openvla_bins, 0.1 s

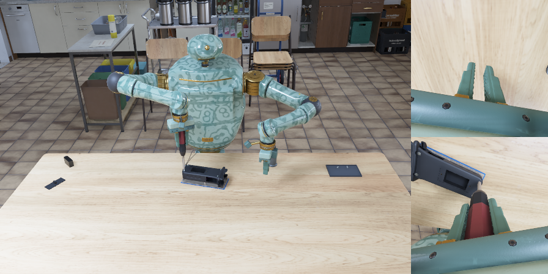R -105 27 1752, 3 86 50, -94 20 -28, 30. L 270 149 1742, 4 87 48, 32 -47 82, 16. Base. Camera 1078, -4 -87 -48

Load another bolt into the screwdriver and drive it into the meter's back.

129 128 129 128 128 128 0 128 128 128 128 128 128 36 128 128 128
